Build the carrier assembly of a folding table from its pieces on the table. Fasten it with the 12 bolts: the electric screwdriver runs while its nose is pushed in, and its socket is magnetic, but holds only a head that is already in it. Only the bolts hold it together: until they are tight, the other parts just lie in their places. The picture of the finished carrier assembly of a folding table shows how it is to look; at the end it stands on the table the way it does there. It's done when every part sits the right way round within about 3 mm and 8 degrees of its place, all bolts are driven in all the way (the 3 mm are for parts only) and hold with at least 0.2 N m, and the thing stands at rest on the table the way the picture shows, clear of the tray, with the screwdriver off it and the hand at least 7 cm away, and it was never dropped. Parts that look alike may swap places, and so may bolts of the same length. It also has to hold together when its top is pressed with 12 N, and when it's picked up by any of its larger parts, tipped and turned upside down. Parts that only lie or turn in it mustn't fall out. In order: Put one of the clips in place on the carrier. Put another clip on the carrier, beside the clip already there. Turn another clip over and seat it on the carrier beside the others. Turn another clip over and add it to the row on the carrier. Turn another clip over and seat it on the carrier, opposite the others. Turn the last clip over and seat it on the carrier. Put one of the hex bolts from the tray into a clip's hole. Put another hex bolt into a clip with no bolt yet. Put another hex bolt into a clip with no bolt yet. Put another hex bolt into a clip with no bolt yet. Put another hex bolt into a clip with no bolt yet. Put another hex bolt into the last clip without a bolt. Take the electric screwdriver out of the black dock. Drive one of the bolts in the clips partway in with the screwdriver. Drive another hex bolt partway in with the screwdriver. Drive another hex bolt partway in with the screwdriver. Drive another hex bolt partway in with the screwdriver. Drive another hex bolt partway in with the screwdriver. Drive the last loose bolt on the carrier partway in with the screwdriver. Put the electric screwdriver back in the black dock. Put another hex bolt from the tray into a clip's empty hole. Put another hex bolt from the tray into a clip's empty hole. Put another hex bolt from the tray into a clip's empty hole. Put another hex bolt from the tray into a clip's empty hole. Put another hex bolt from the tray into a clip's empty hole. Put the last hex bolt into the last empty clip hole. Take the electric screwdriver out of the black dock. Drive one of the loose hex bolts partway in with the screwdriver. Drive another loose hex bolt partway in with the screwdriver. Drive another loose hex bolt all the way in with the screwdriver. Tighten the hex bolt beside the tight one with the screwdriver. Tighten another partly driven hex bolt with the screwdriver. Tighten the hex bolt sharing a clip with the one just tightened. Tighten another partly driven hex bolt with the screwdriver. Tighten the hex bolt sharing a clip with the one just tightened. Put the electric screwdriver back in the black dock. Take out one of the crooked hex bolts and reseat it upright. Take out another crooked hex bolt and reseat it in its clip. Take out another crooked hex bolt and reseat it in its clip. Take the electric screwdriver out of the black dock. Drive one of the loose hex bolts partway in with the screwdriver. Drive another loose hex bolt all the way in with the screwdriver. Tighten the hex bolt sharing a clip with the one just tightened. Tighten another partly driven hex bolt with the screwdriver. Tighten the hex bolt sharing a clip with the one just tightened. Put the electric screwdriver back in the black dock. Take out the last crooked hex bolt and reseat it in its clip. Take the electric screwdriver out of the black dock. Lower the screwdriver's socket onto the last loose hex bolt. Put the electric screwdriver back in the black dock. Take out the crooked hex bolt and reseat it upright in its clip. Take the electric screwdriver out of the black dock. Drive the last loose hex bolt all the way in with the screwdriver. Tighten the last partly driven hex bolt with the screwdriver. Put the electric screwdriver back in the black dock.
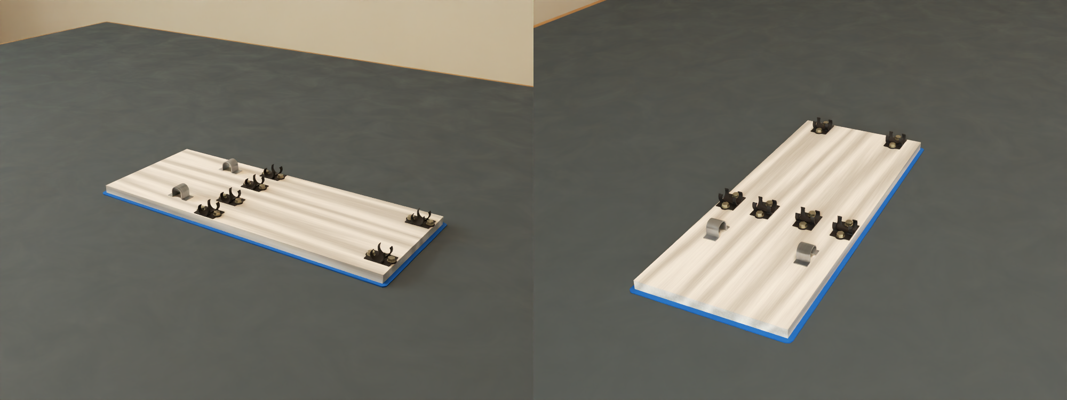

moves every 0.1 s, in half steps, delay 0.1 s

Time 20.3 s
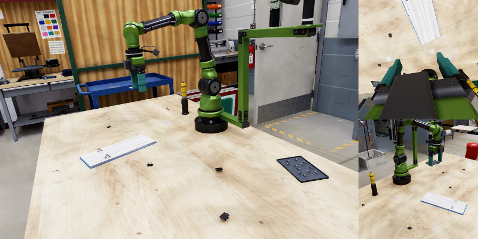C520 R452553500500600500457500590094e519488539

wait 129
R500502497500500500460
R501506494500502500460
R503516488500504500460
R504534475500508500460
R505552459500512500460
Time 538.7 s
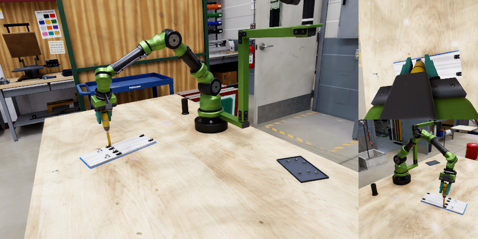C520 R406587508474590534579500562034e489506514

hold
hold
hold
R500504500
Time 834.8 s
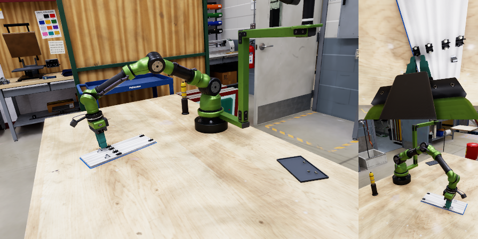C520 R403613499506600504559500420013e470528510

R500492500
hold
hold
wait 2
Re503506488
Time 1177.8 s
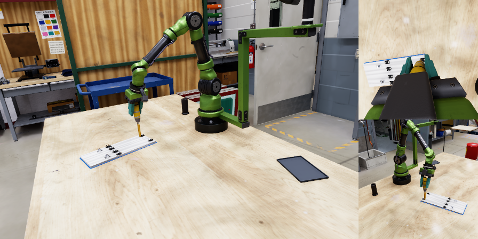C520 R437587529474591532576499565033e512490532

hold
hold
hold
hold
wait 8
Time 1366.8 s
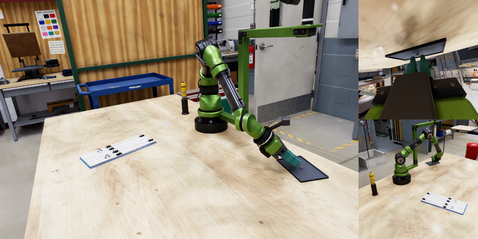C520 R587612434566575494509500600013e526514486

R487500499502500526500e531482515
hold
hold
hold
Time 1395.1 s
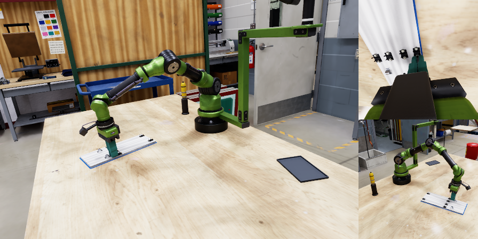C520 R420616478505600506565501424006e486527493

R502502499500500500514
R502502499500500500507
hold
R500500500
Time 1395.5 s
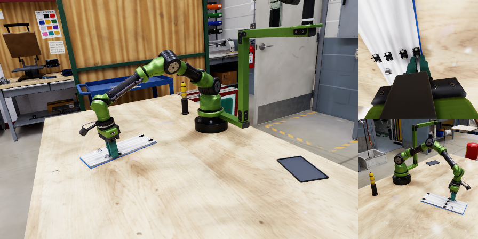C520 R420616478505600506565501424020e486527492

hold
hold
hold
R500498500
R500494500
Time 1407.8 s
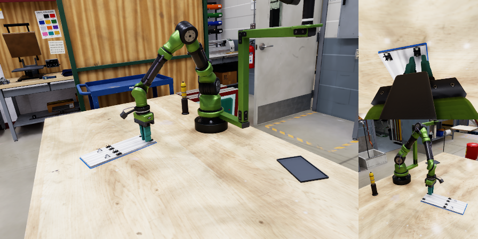C520 R451615509500600500564500423018e505501507

R500508500
R500508500
hold
hold
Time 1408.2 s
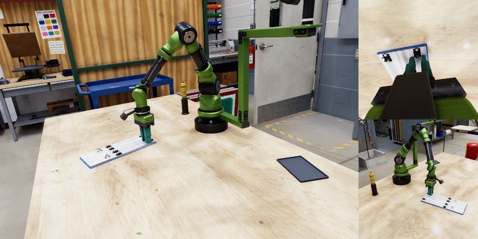C520 R451616509500600500564500423018e504502506

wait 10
R500500500500500500497
R500500500500500500509
hold
R500500500500500500497
hold
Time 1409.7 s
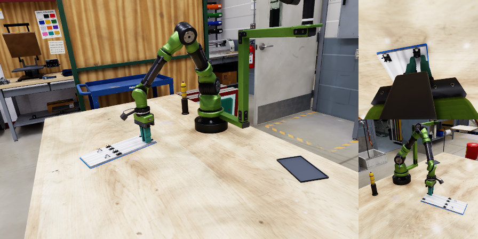C520 R451616509501600500564500423017e504502506

hold
hold
R498500501500500500497
hold
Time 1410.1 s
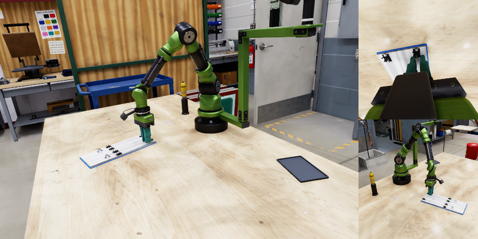C520 R451616509501600500564500423010e504502506

R500500500500500500497
hold
hold
hold
hold
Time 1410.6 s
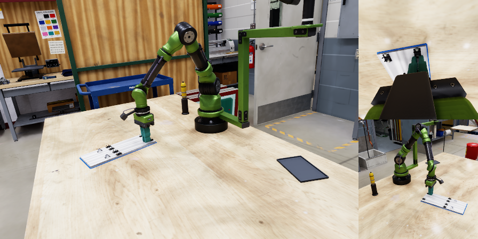C520 R451616509501600500564500423006e504502506

hold
hold
hold
hold
R500500500500500500497
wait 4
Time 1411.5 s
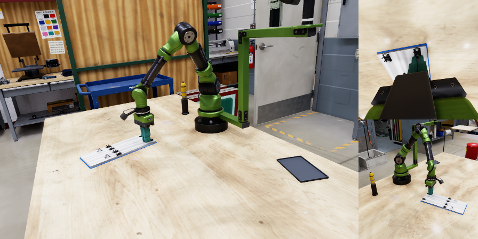C520 R451616509501600500564500423006e504502506

R500500500500500500504
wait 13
R500498500502500499500
R500496500503500498500
R500496500504500495500
R500496500504500495500
R501494502504500495500
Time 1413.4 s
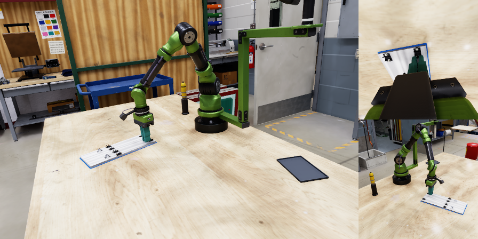C520 R451615509503600502564500423006e504503505

R500494500504500495500
R500496500504500495500
R502496499
R500496500502500499500
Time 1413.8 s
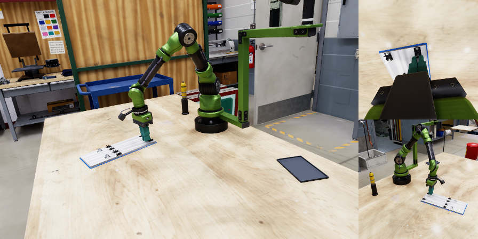C520 R451614509506600505564500423006e504503504

R500498500
hold
hold
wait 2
Re503504490
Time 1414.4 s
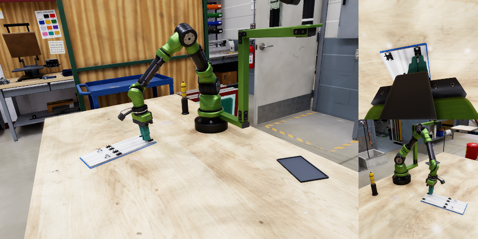C520 R451614509507600505564500423006e504503504

hold
hold
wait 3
R500498500
R502496499
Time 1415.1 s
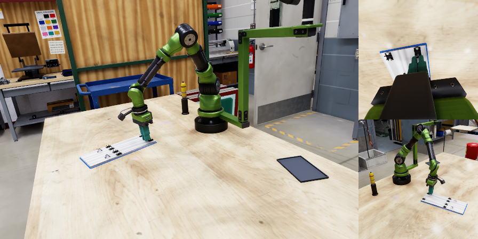C520 R451614509507600505564500423006e504504503

R505492494
R511490487497500502500
R521490475495500506500
R529490464493500510500
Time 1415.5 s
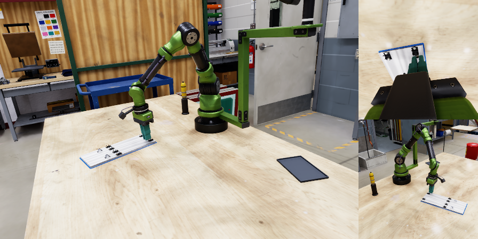C520 R453612506504600503564500423006e508502504

R525492470494500509500
R516496481
R509498491498500501500
hold
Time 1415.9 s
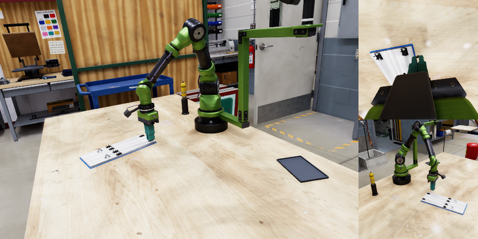C520 R457611501500600501564500423006e513499506

hold
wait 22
R500496500
R500488500
R500474497
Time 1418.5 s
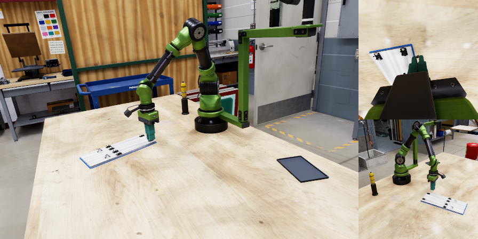C520 R457610501500600500564500423006e514499507

R502464496498498501500
R511470485497492502500
R523484471495484506500e521480532
R540496449490472510500e518476546
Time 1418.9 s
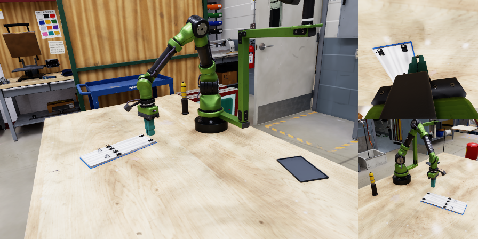C520 R459604499498600498567500426006e518495512

R552502433485462513500e514476557
R562504425482456513500
R565502423479456512500
R570504422478454511500
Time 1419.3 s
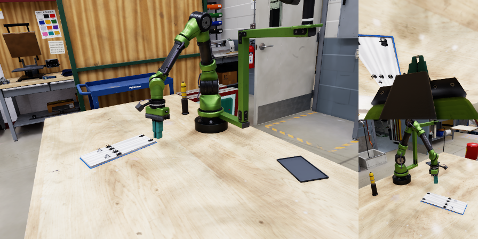C520 R470604484491599486585500448006e521491521

R572504426477454509500
R574504429476454508500
R574502432476454505500
R576502435475454503500
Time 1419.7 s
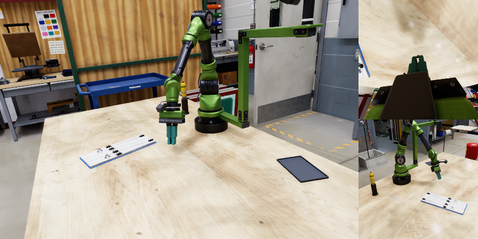C520 R486605469493594467598500479006e522490524

R580504440476456500500
R582504446476456498500
R583504447476456498500
R585504451475454496500
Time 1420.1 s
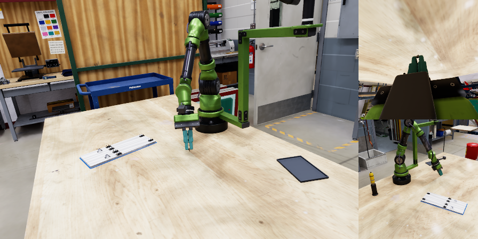C520 R503606456506587451599500512006e518491522

R590504454475454493500
R594504456476454490500
R597504460477454489500
R600506465479454488500
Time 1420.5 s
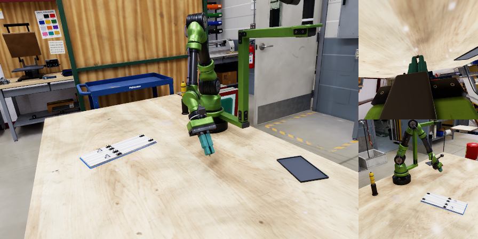C520 R523607447528577442590500544006e515495513

R604506469479454485500
R606506473481454484500
R608504476483454483500
R611504479484454482500e479546444
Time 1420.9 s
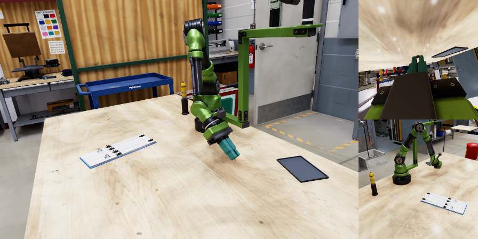C520 R545608440555564447570500572006e512502502

R612504481486454481500
R610504482488454479500
R613504485489454478500
R611506486491456477500
